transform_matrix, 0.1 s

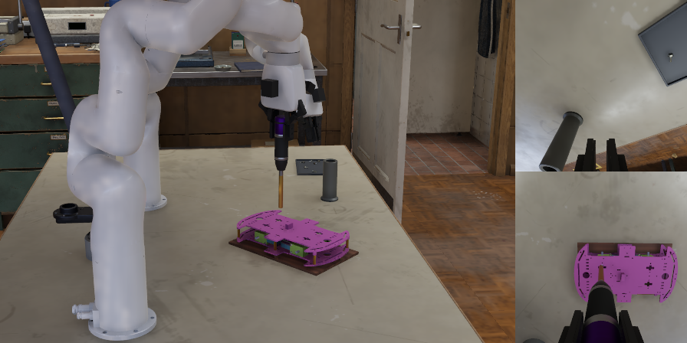R 401 62 269, -1 -1 -100, 69 -72 0, 31. L 536 471 148, 16 -35 -92, 67 73 -16, 10. Camera 208 -1636 709, 8 95 -30, 100 -8 0
right matrix: 0.723 0.691 -0.010 0.401 0.691 -0.723 -0.008 0.062 -0.012 -0.001 -1.000 0.269; gripper: 0.031
left matrix: -0.726 0.670 0.156 0.536 0.594 0.725 -0.347 0.471 -0.346 -0.160 -0.925 0.148; gripper: 0.010

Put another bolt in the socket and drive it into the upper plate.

right matrix: 0.722 0.692 -0.010 0.401 0.692 -0.722 -0.007 0.062 -0.012 -0.002 -1.000 0.270; gripper: 0.019
left matrix: -0.803 0.545 0.242 0.548 0.494 0.835 -0.242 0.510 -0.333 -0.075 -0.940 0.122
